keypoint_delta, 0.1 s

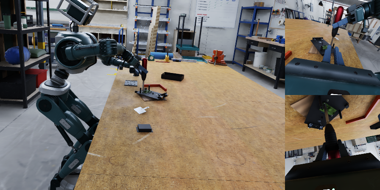R 40 343 1623, 78 60 15, -19 0 98, 34. L 4 396 1784, 20 5 -98, -98 -1 -20, 12. Base. Camera 511, 2 30 95, 100 -6 0

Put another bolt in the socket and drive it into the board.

R500504500494500533506500467 L500500500 B500500500
